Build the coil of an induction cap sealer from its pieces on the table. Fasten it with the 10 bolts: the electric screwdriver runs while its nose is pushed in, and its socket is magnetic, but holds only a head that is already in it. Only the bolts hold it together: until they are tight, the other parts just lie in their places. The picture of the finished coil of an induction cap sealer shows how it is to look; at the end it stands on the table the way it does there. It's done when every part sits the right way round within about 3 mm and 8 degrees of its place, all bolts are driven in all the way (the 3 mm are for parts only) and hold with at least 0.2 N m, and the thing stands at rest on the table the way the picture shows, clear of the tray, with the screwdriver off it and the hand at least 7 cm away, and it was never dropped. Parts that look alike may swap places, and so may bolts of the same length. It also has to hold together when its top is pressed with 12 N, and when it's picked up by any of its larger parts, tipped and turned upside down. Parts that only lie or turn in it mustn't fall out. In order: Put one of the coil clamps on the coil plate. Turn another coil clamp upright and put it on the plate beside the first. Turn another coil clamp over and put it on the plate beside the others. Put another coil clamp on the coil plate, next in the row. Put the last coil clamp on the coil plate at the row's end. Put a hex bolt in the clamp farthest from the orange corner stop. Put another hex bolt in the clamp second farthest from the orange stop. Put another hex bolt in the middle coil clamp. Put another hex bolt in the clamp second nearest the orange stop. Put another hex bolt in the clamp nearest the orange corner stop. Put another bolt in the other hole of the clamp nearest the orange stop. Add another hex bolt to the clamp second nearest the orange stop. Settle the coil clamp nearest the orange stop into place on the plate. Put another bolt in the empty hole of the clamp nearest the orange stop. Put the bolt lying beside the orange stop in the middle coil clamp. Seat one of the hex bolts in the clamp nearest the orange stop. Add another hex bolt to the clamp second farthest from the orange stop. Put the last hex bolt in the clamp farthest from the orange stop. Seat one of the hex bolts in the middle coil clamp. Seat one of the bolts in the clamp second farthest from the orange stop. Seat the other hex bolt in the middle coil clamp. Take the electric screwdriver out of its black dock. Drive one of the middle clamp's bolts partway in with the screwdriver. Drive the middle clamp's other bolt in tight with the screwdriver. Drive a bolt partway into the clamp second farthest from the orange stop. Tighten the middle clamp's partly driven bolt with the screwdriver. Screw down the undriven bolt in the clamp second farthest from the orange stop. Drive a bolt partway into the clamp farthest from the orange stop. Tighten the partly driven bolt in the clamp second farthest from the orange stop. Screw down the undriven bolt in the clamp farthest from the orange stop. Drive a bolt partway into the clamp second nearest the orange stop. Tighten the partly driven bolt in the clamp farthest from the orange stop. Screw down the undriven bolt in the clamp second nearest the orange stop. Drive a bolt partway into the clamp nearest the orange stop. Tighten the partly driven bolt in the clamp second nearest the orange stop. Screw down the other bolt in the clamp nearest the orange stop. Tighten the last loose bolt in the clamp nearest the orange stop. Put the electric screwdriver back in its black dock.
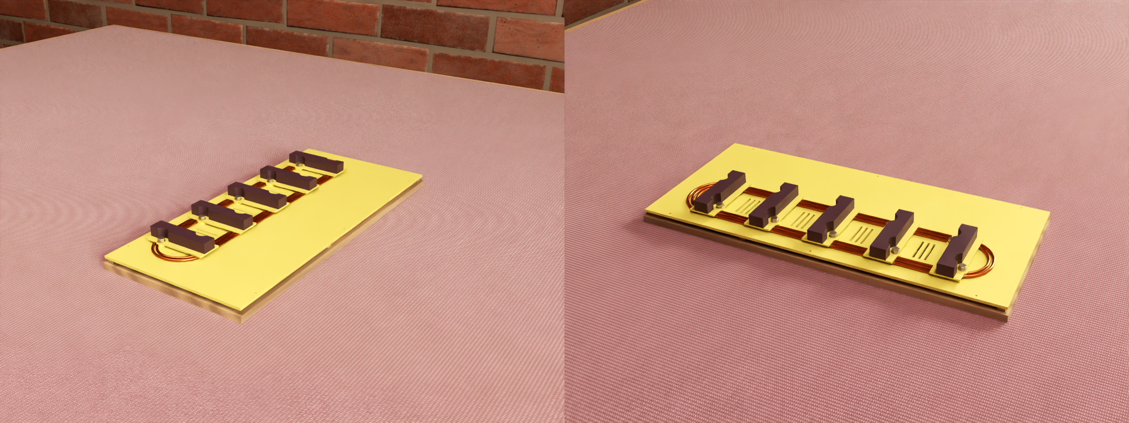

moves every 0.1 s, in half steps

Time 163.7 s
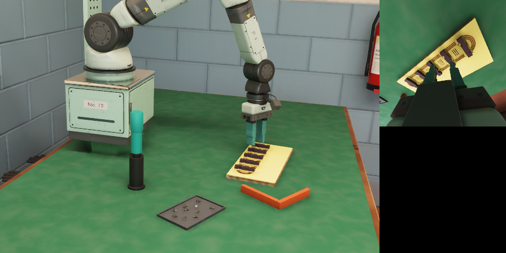C518 R556623603503600496579500562035e515494592

R479494461495558497506
R479496463496558499500
R479496463496558499506
R479496463496558499500
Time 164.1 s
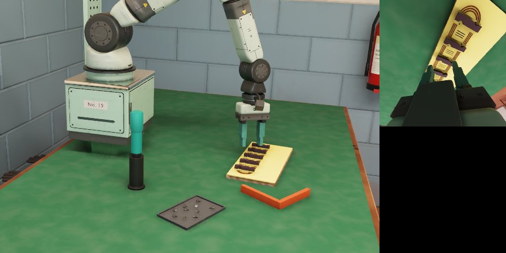C518 R552622596502600492596500527046e514491596

R479498463496560499506
R481498465494558501500
R481496465494558501506
R479496463494558501500e500498510
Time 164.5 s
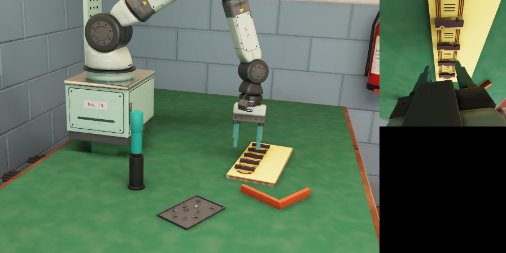C518 R547621587497599488597500476058e514490598

R479498461494558501506
R479498461496560503500
R481498463496558503506
R481498463496558503500
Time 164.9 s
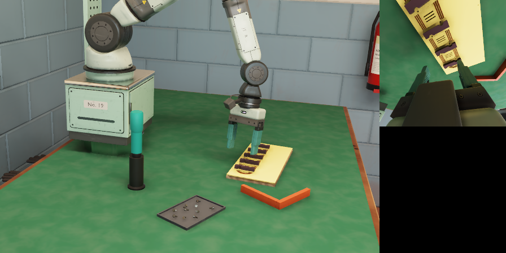C518 R542621578490599487577500436070e514490597

R481498463496560503506
R481498463497558505500
R481500463497558505506
R481500461497558505500
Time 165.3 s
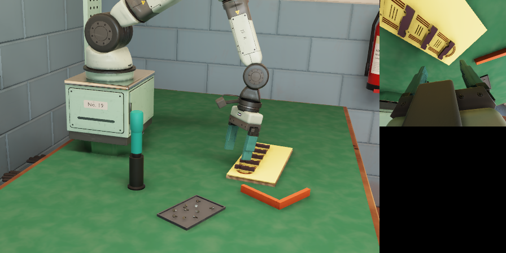C518 R538621570482598492541500409082e514491593

R481500463499556504505
R481498461499558504500
R481498461499558504500
R479498461501560506500
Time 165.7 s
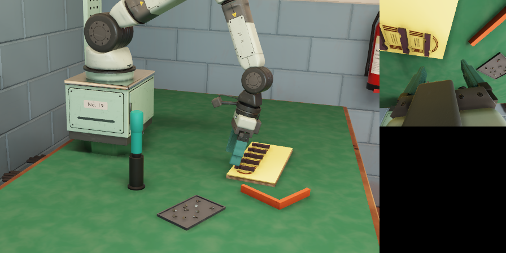C518 R533620562477597500498500400087e513493587

R479498461501558506500
R481498461501558504500
R483498463501558504505
R481500461503560504500
